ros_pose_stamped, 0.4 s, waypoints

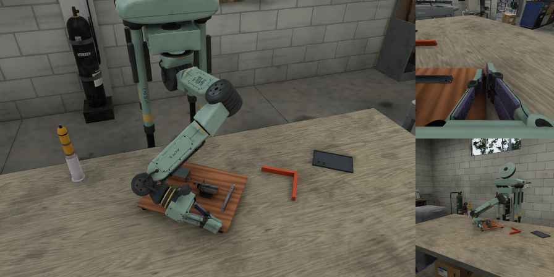R 823 -27 37, 55 74 -38, 80 -60 0, 6. Base. Camera 1392 -207 779, -78 22 -58, 28 96 -1
pose: {position: {x: 0.8227, y: -0.0272, z: 0.0368}, orientation: {x: -0.741, y: -0.371, z: -0.499, w: 0.252}}
gripper: {position: 0.0058}
base: {forward: 0.0000, left: 0.0000, turn_left: 0.000}

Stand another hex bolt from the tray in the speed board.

pose: {position: {x: 0.8159, y: -0.0308, z: 0.0744}, orientation: {x: -0.773, y: -0.384, z: -0.453, w: 0.224}}
gripper: {position: 0.0000}
